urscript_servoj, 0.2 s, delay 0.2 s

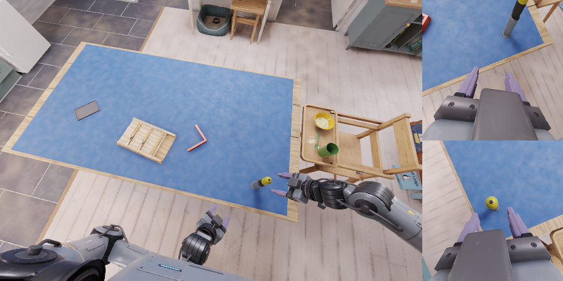R joints 61 78 -95 124 -40 -5 50, 344 -250 248, 14 47 -87, 96 -27 1, 64. L joints -3 18 -95 123 83 -55 -27, 179 -36 203, 49 -31 -82, -54 -84 -1, 60. Torso joints 745. Base. Camera 215 12 932, 35 8 -93, 21 -98 0
servoj([1.0729, 1.3674, -1.6530, 2.1658, -0.6983, -0.0837, 0.8762]) # right
rq_move(82) # right
servoj([-0.0546, 0.3218, -1.6511, 2.1406, 1.4511, -0.9578, -0.4712]) # left
rq_move(91) # left
set_torso([0.745])
set_base([0.000, 0.000, 0.0000])

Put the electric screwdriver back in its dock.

servoj([1.0855, 1.3922, -1.6386, 2.1807, -0.7216, -0.0644, 0.8815]) # right
servoj([-0.0540, 0.3238, -1.6523, 2.1411, 1.4479, -0.9561, -0.4664]) # left
